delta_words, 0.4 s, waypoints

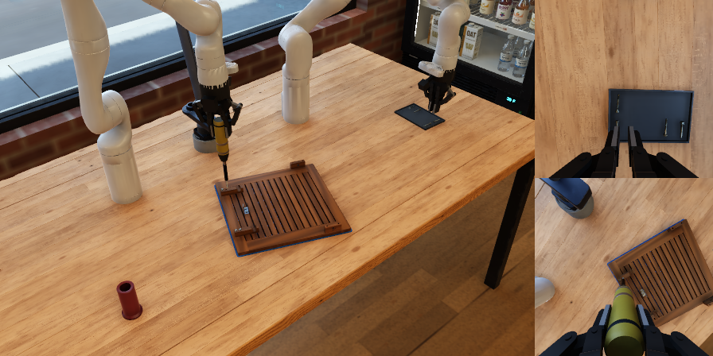R -156 773 1238, 2 100 1, 97 -2 -25, 33. L 525 943 1613, -6 100 0, -58 -3 82, 11. Camera 1770, -2 61 80, 100 4 0

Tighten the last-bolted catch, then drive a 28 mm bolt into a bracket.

R up 1 close 10 L right 13 down 24 away 7 tipaway 2 tipright 2
